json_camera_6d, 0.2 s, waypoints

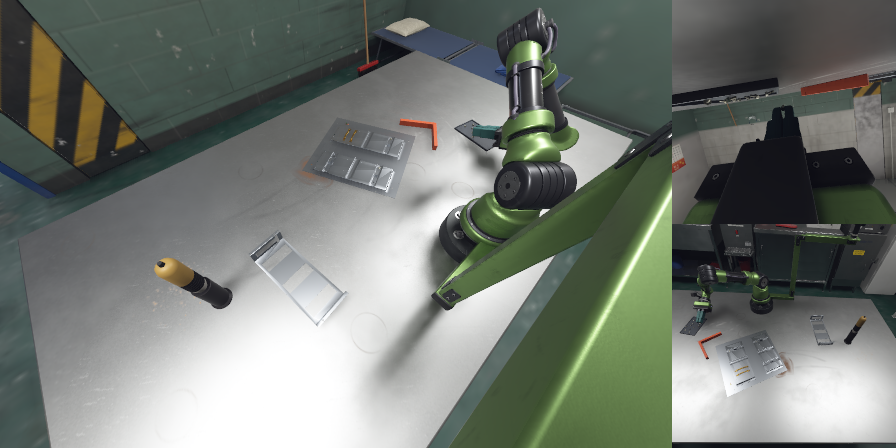R 488 -320 769, -57 -40 72, -78 54 -32, 5. Camera 531, 0 -52 -85
{"arm": {"position": [0.488, -0.320, 0.769], "rotation": [0.255, 0.744, 0.618, -0.781, 0.535, -0.323], "gripper": 0.005}}

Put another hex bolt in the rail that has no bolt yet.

{"arm": {"position": [0.462, -0.322, 0.761], "rotation": [0.391, 0.679, 0.621, -0.552, 0.713, -0.432], "gripper": 0.000}}
